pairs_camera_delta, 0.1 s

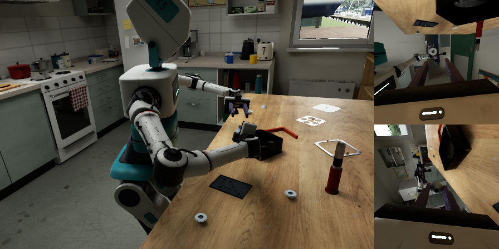R 227 37 1093, 7 -14 99, -24 96 15, 41. L 255 -49 1234, -7 48 -88, 100 7 -4, 56. Base. Camera 650, -5 -92 -39

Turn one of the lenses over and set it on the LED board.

R: position x=+9 y=-32 z=+33 rotation rx=+9.0 ry=+0.4 rz=-0.7 grip=-39 | L: position x=-6 y=+1 z=-15 rotation rx=-3.9 ry=-3.4 rz=+7.4 | base forward=+0 left=+0 turn_left=+0.0
